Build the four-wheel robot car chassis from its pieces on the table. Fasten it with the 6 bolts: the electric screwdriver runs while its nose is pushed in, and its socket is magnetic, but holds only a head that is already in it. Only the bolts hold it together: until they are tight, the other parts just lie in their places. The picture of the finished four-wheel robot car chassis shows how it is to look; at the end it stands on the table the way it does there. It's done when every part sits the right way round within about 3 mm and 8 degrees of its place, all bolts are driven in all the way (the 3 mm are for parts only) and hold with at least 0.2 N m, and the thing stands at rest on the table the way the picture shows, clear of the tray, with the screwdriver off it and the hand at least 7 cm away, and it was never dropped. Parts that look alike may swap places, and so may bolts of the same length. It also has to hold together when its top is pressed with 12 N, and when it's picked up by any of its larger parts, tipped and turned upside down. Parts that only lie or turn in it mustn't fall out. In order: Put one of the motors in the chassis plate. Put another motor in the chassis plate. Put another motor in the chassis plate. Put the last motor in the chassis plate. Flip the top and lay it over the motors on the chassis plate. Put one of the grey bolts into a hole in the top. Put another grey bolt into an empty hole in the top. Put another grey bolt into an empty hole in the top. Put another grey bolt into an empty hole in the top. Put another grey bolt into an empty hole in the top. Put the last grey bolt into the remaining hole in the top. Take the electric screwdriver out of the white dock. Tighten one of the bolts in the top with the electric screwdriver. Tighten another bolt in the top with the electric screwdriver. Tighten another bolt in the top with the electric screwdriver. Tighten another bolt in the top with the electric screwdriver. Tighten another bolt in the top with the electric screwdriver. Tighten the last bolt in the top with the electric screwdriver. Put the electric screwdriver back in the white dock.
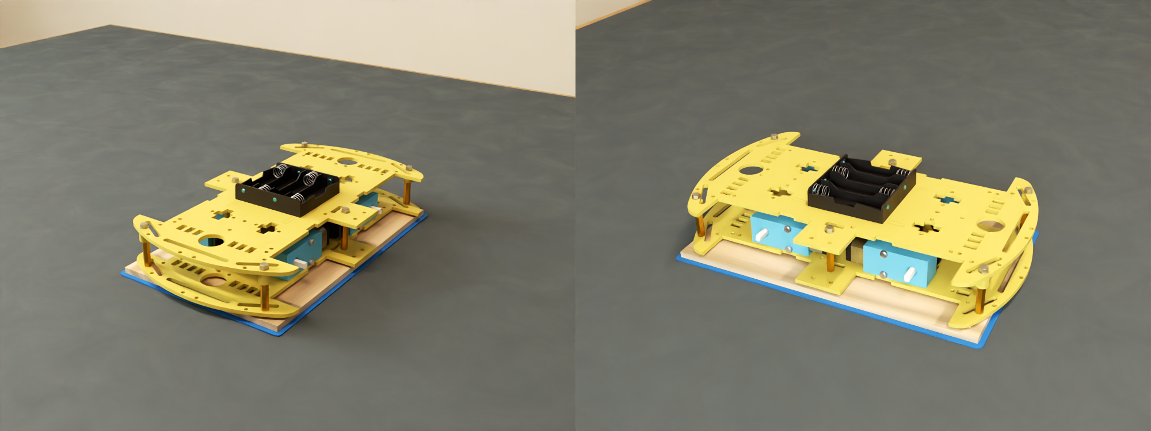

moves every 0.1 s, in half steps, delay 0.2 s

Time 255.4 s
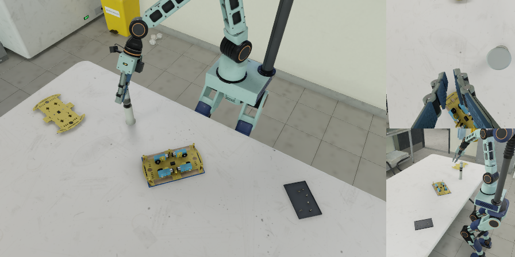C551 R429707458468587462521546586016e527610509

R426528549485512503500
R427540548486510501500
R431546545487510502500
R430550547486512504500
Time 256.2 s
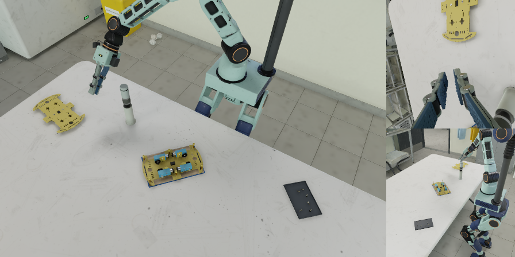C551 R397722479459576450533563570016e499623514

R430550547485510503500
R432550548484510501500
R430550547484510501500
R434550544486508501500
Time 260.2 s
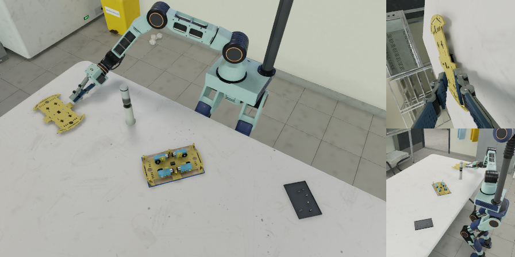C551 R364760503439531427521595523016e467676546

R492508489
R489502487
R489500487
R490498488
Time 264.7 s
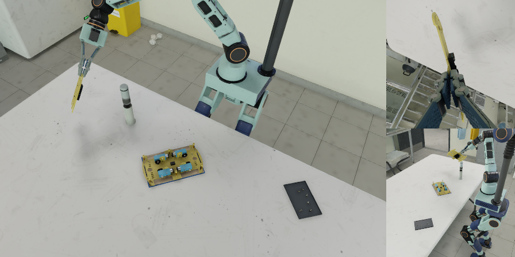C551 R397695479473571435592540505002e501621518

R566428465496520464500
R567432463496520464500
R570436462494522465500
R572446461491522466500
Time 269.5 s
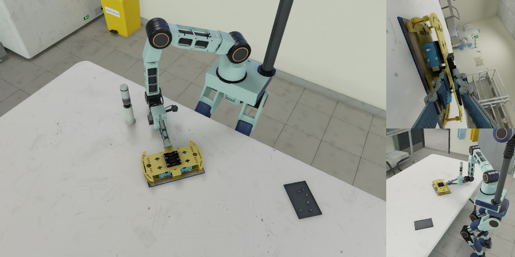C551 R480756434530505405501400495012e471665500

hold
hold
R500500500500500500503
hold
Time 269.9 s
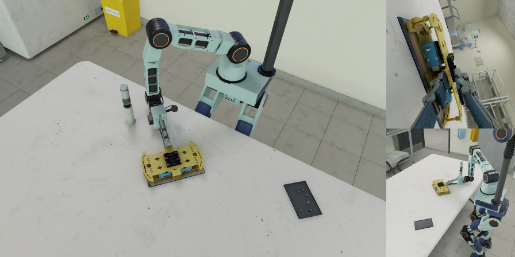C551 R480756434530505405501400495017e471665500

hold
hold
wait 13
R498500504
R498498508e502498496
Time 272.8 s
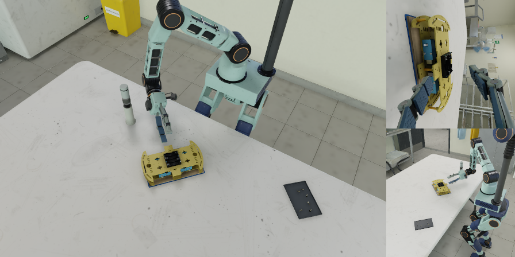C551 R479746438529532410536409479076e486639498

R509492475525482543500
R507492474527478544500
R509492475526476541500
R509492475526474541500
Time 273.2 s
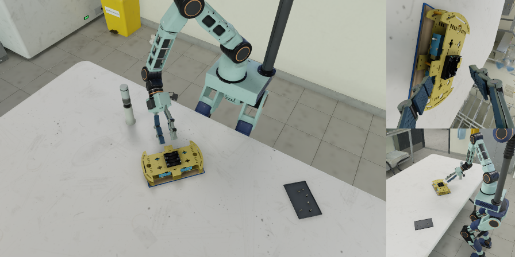C551 R481744433526558422567431471076e503626494

R509492475528472537500
R507492474529472536500
R506492476529470536500
R509490475528468533500
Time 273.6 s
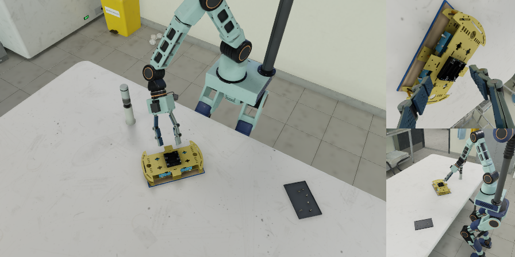C551 R482743427520579442588459476076e518619491

R509492475530466529500
R509492475531464528500
R508492477533464524500
R508492477532464521500
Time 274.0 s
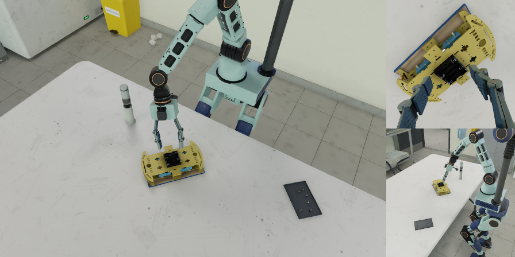C551 R484741422513593465599485495076e528617486

R507494479531464519500
R508498481530466516500
R506504485525474513500
R504508488516482508500
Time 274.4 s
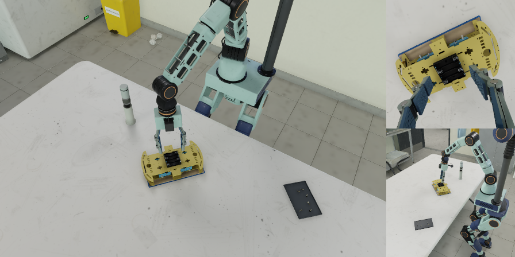C551 R485739418505599491598497520076e535621475

R502508492509488505500
R502508496
hold
R500502500500500500500
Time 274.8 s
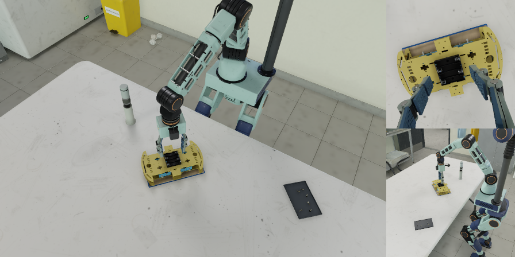C551 R486740416501600500596499529076e536624471

hold
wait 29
R500504500500500500496
R501512498
R499520497
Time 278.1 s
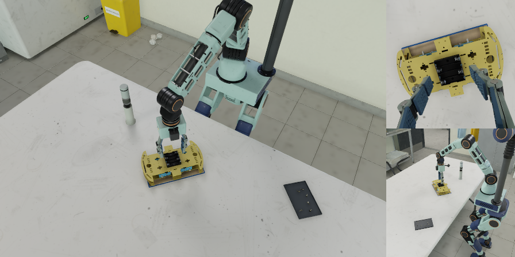C551 R486741416501600499596499529076e536624470

R499530497
R499534497
R500532500
R500524500
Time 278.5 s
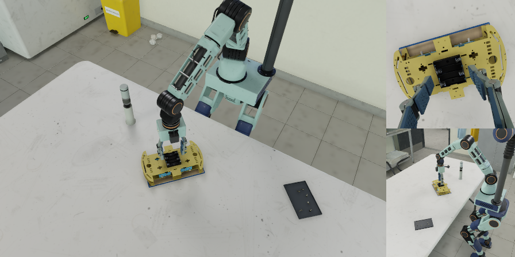C551 R486746415501600500596499529072e535627467

R500516500500500500500
R500510500
hold
hold
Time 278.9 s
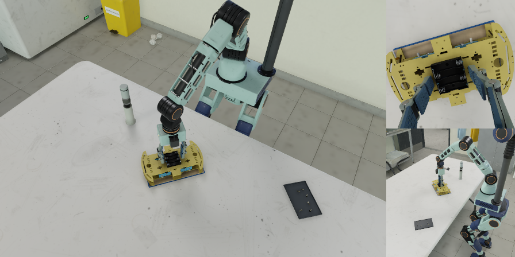C551 R486751415501600500596499529072e534629466

R500500500500500500476
hold
hold
hold
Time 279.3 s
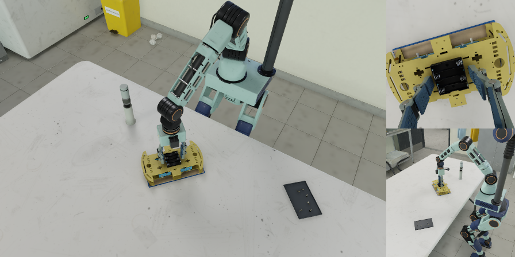C551 R486751415501600500596499529065e534629466

hold
hold
hold
hold
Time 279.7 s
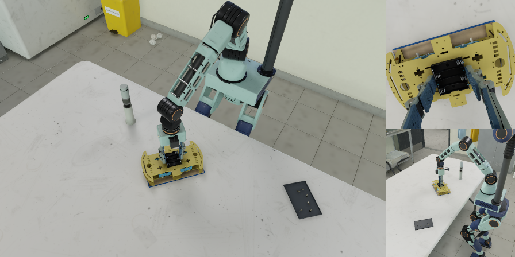C551 R486751415501600500596499529059e534629466

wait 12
R500498500
hold
R500504500496500498500
R501508498493500496500
R496508500494500499500
R493508501
R494510503
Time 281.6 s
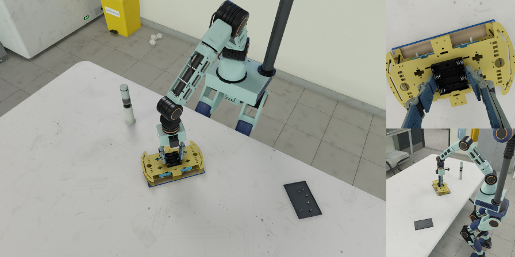C551 R486751415503600497596498529059e533628467

R494510506
R498508508
R502508510500500500500
R505508507
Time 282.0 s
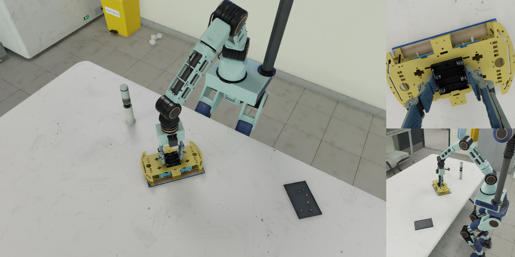C551 R485751415503600496596499529059e532628467

R509508505501498498500
R507508499
R506508497
R503508495
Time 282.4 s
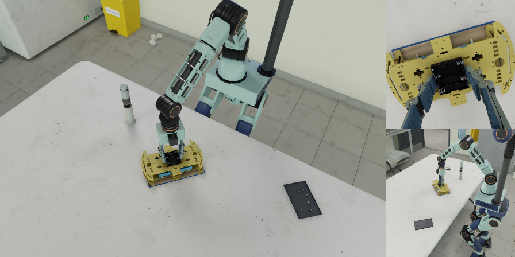C551 R486751416503600496596498530059e532627468

R499510493500500500500
R496508495499500502500
R493508501
R492506503
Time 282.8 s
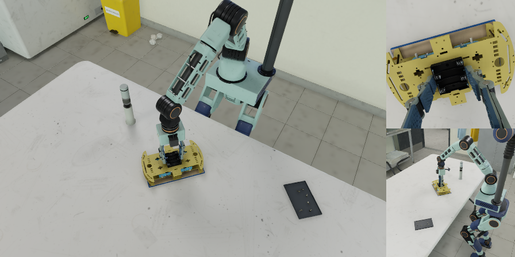C551 R486752415503600496595498530059e532628467

R493506505
R494506506
R498508508502500501500
R502508505
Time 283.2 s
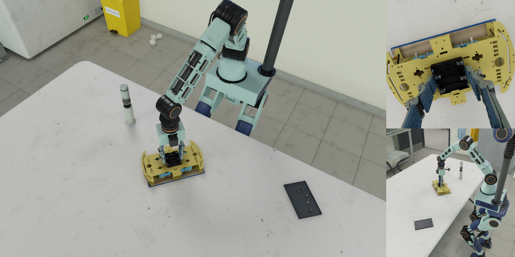C551 R486752416503600496596498530059e532628468

R504508505501500498500
R506508501
R505508498
R503508499504500502500
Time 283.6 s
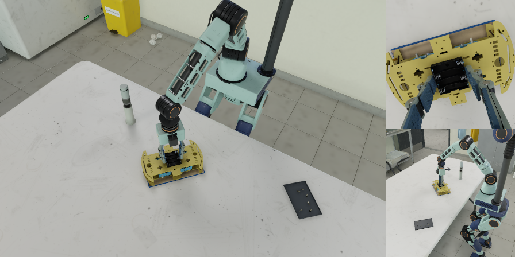C551 R486752416503600496596498529059e532628467

R497508501
R497508501504500502500
hold
hold
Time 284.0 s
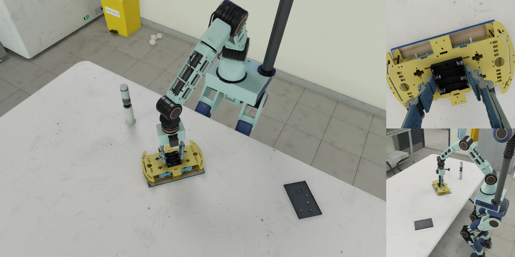C551 R486752416503600498596498530059e533628467

hold
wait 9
R500504500505500503500
R498500499512500504500
R498502499
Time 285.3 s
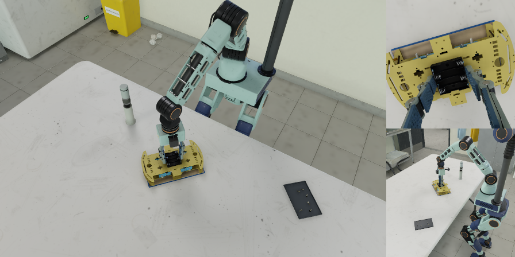C551 R486752416502600499596498529059e534629466

R500506500
R498506504497500501500
R499506506
R501508507498500499500
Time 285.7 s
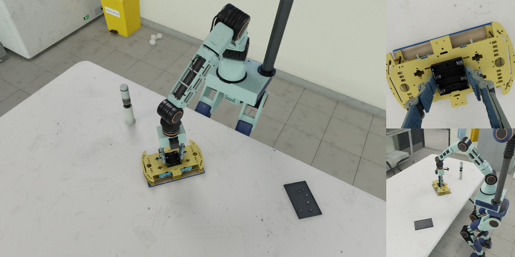C551 R486752415501600503596498529059e534630464

R504508505
R506508501501498498500
R505508498
R502506496
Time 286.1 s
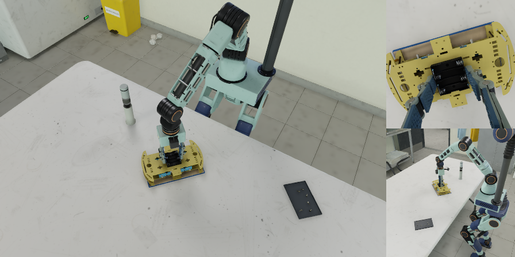C551 R486752416501600502596498529059e534629465

R500506496500500500500
R496506495499500502500
R495506497
R493506501498502504500
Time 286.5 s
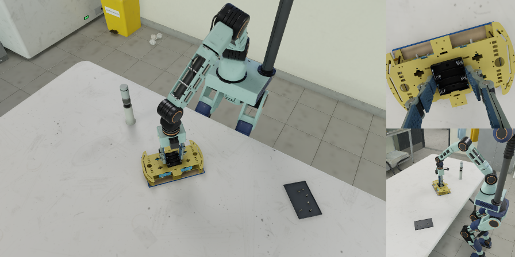C551 R486752415501600502595498530059e534630464

R494506503
R494506506499500502500
R496506507
R502506505500498500500
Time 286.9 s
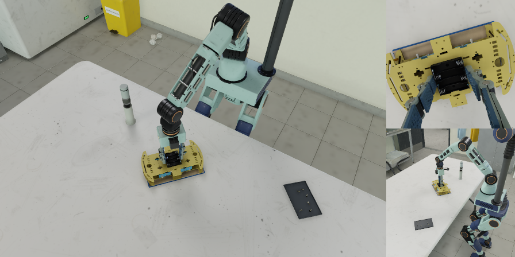C551 R486752415501600502596498529059e534630465

R507506504501500498500
R506506501
R505506498
R502506496
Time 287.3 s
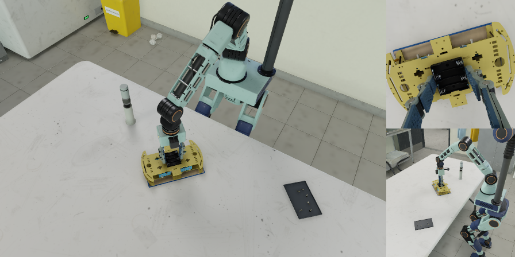C551 R486752416501600501596499529059e534629465

R500506496500500500500
R498506499
R497506501498500499500
hold
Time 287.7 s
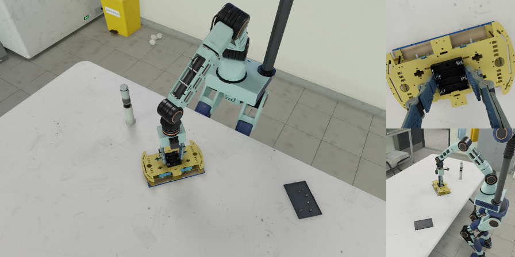C551 R486752415501600502595498530059e534630465

R499506502498500499500
hold
hold
hold
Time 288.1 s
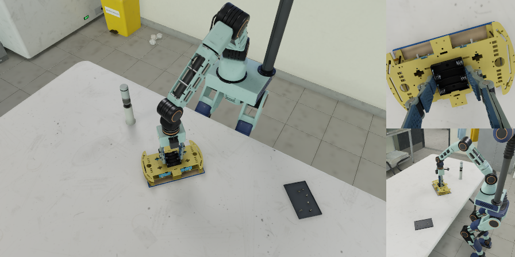C551 R486752415501600501596499530059e534629465

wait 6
R500506500500500500500
R500502500504500502500
R501498498506500501500
R500500500
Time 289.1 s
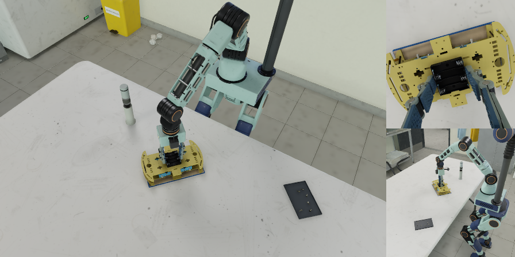C551 R486752416501600502596499529059e534630465

R499504502497500501500
R496506503
R495506504
R495506502
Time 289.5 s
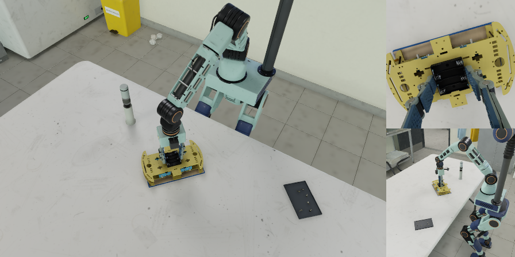C551 R486752416501600502596498529059e534630465

R496506500
R501506498498500504500
R505506498
R508506497497498501500
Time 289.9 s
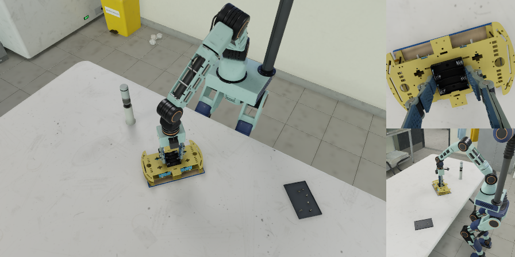C551 R486752416501600502596499529059e534630464

R506506497498500499500
R499506497501500498500
R494506499
R493506501499500497500
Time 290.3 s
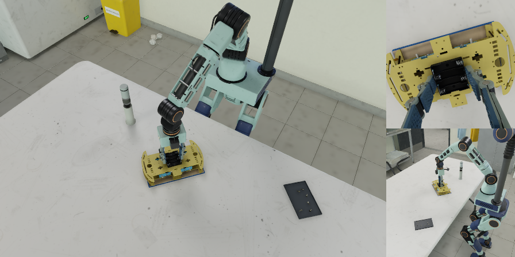C551 R486752415501600502596499529059e534630464

R492506503
R494506506500500500500
R500506509
R503506506499500502500
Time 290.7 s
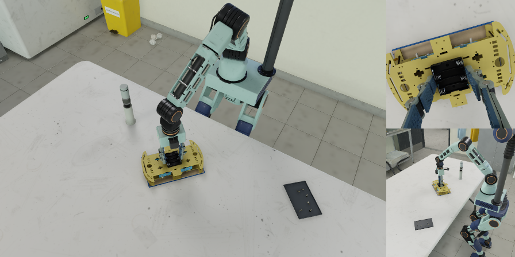C551 R486752415501600502595498530059e534630465

hold
R499502497
R497504494
R495502493
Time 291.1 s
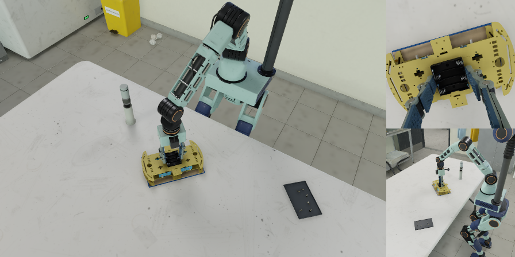C551 R486752416501600501596499529059e534629465

R495502493
R497502496
R500502500498500499500
hold
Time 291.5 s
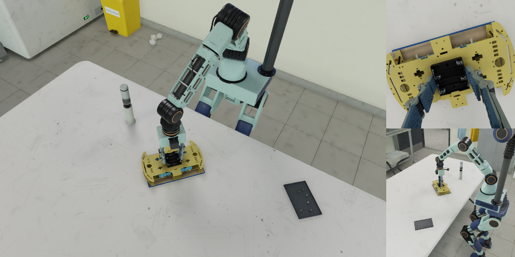C551 R486752415501600502596499529059e534630464

hold
hold
hold
hold
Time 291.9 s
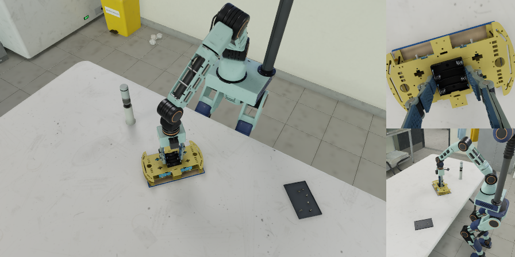C551 R486752415501600501596498529059e534630465

hold
hold
hold
hold
hold
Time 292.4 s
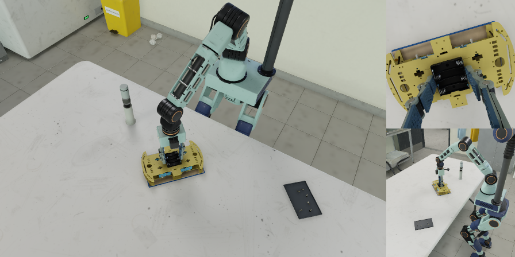C551 R486752415501600501596498529059e534630465

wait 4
R500504500500502500500
hold
hold
R500502500
hold
R498500499
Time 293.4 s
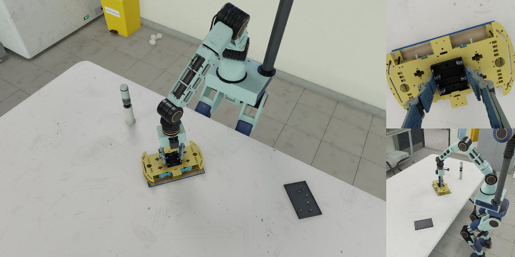C551 R486752416501600501596498529059e534630465

hold
hold
hold
hold
hold
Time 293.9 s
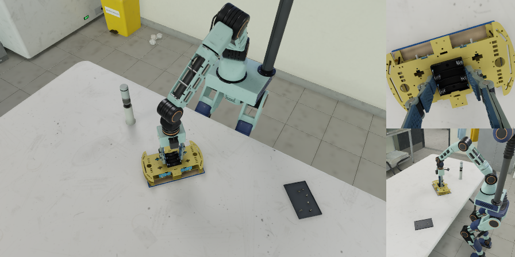C551 R486752415501600501596498528059e534630465

R500500500
hold
R500500500500500500515
hold
R500500500500502500511
R500500500
hold
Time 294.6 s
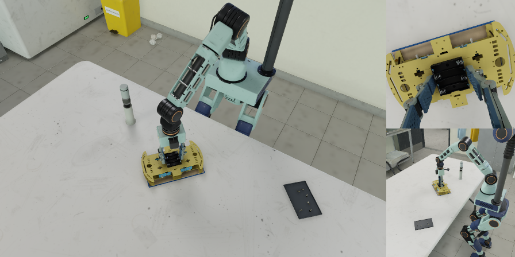C551 R486752415501600501596499528075e534630465

hold
R500500500501500498503
hold
hold
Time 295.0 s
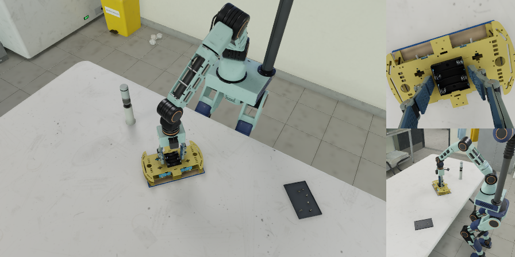C551 R486752415501600501596498528071e534630465

hold
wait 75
R500498500
R500494500
R500488500
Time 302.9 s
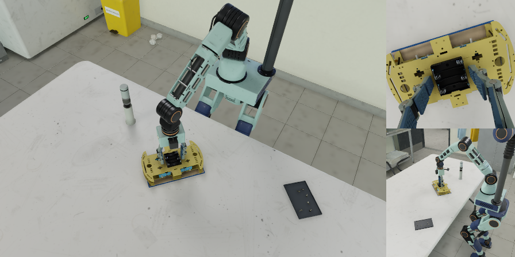C551 R486752415502600502596498528074e534630465

R502478501500498500500
R505468498500498500460
R517466493500494496460
R534470486500488491460
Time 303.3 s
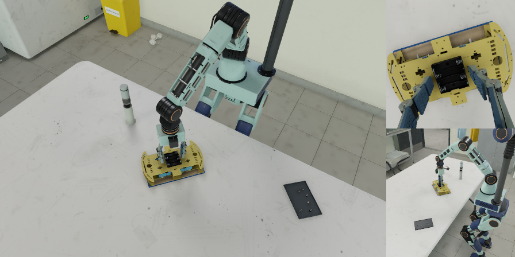C551 R486749416502600502596498528074e535628466

R554480479499482486464
R572490470500478479500
R586502466499474477500
R592510463498470474500
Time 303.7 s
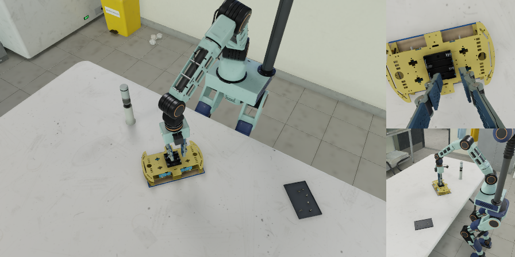C551 R495743412510600501592490538022e535627468

R592510463495470475500
R593512461493472474500
R590514462493472474500
R590512462492472473500
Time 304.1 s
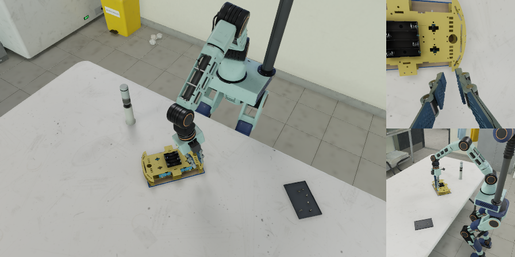C551 R515745404527596504578476558022e534630464

R592512463489474474500
R592512463489474474500
R590512462487474473500
R591512460485474472500
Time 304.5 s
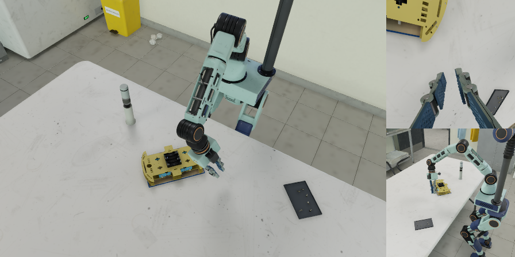C551 R535747395544589505558467574022e532637458

R592510463484476474500
R592510463484478474500
R592510463483478473500
R592512463481478472500
